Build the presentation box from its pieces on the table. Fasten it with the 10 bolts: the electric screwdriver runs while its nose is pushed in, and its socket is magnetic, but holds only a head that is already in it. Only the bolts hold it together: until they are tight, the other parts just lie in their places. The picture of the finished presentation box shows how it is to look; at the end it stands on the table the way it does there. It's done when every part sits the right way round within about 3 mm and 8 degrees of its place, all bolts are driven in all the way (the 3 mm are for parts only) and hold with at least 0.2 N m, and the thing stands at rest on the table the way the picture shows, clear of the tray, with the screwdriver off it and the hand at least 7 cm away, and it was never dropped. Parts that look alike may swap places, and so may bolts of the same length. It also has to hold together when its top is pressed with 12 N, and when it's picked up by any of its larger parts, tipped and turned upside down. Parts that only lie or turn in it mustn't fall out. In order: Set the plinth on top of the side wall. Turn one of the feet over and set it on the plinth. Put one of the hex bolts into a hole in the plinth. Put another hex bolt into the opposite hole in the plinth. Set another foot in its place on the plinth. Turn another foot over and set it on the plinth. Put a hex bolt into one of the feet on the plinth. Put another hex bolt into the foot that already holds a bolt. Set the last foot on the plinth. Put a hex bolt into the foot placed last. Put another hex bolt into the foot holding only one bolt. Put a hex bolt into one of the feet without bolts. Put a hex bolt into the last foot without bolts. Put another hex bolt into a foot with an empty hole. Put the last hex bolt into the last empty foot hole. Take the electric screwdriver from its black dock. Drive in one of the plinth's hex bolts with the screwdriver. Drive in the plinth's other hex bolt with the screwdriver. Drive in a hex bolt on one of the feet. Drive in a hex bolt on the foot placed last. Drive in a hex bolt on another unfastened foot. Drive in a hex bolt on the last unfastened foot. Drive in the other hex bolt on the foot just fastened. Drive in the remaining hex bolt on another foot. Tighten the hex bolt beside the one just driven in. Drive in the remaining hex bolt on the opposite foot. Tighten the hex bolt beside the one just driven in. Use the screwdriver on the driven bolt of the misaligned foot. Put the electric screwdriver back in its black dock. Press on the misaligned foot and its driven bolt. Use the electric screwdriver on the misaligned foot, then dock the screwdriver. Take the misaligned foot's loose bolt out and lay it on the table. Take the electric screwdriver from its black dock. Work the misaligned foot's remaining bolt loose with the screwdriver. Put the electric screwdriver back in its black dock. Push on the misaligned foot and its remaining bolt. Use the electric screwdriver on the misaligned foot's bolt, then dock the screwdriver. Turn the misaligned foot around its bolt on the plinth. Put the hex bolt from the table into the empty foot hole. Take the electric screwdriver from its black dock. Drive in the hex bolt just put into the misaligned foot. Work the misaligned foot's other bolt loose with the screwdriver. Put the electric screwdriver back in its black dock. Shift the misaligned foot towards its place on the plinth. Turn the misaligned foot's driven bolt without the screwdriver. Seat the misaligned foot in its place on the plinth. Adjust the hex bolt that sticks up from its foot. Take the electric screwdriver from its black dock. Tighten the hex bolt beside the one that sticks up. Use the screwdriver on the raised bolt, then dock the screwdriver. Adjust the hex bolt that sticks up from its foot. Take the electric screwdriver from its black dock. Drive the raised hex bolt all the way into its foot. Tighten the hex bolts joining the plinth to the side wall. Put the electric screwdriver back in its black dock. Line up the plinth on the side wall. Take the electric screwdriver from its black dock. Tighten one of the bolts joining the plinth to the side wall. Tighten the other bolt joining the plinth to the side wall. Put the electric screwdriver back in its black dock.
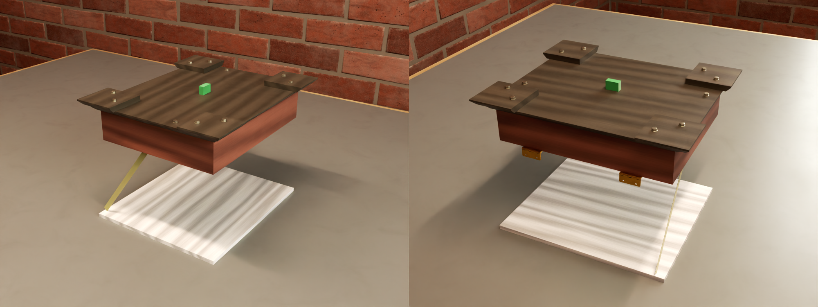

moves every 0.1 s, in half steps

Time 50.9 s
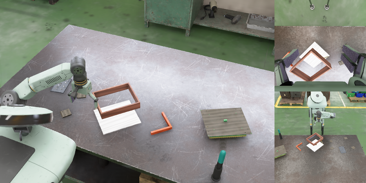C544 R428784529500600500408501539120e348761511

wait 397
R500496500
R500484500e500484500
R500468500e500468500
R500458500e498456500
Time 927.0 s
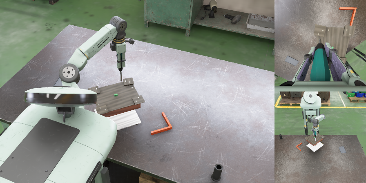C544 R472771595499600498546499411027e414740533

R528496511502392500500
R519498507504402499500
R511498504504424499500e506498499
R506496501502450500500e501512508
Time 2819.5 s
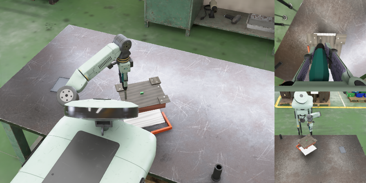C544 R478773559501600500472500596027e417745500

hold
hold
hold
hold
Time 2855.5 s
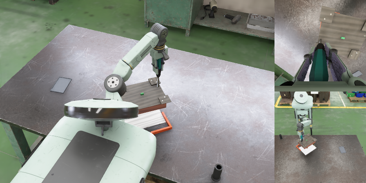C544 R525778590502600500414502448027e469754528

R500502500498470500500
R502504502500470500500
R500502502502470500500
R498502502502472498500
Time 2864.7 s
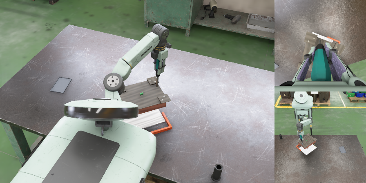C544 R525778590500600502566501425026e468750527

R500502500
hold
hold
hold
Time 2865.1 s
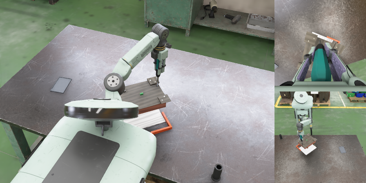C544 R525778590500600501566501425027e468750527

hold
R500504502
R500502502
hold
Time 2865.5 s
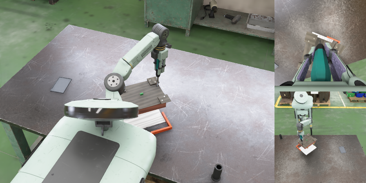C544 R525778590500600501566501425027e469750527

hold
R500502500
hold
R500502500500490500500
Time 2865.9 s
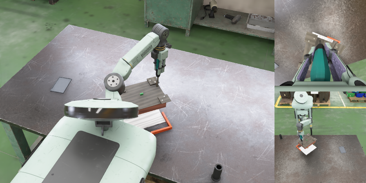C544 R525778590500600501566501425026e468750527

R502504500500478498500
R502504500502472500500
R502502500502472500500
R500502500500470500500
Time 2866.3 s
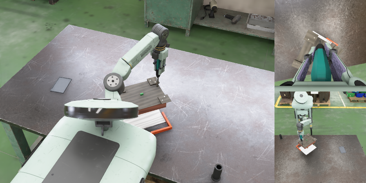C544 R525778590500600502579501439026e468750526

R500504502500470502500
R500502502500470502500
R500504502500470500500
R500502502502470502500
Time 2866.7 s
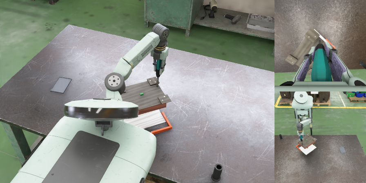C544 R525778590499600501590501457027e469750526

R500502500502470500500
R500502500502470500500
R498502500500472500500
R500504500498472500500
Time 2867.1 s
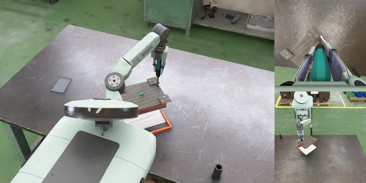C544 R525778590499600501597502474026e469749526

R500502502500470500500
R500500500502470500500
R498504500500470502500
R500504500498472500500
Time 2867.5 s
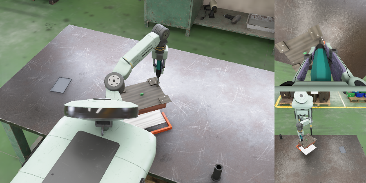C544 R525778590498600501600502498026e469748526

R500502502498472500500
R500500502500470500500
R500502500502470500500
R500502500502480500500
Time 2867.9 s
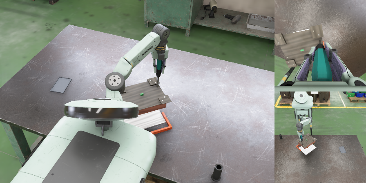C544 R525778590498600501598501518026e469748526

hold
R500502502498498500500
hold
hold
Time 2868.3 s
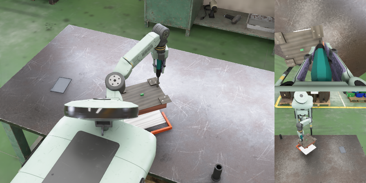C544 R525778590499600501598501520027e470748526

hold
hold
hold
hold
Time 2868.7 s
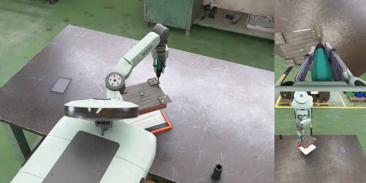C544 R525778590499600501598501520027e470748526

hold
hold
hold
hold
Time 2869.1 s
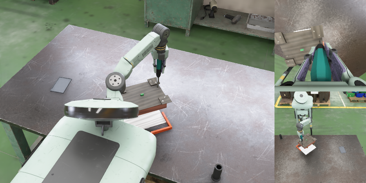C544 R525778590499600501598501520027e470748526

hold
hold
hold
hold
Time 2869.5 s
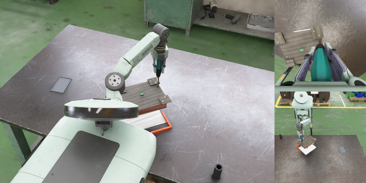C544 R525778590499600501598501520026e469748526

hold
R500502500
R500502500
hold
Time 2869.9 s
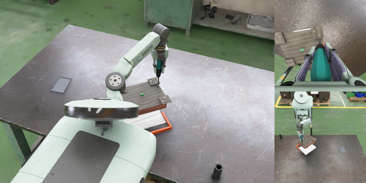C544 R525778590499600500598501520026e470748526

R500502500
hold
R500502500
hold
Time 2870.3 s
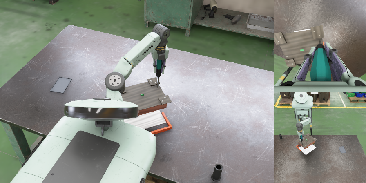C544 R525778590498600501598502520026e470748526

hold
hold
hold
hold
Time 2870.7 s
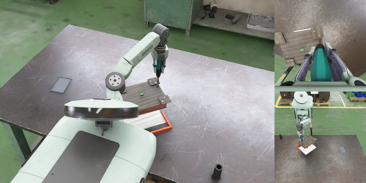C544 R525778590499600500598501520026e470748526

hold
hold
hold
hold
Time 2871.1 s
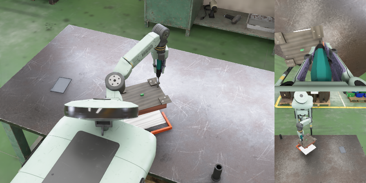C544 R525778590499600501598501520026e469748526

hold
hold
R500502500500496502500
R500502500500484500500
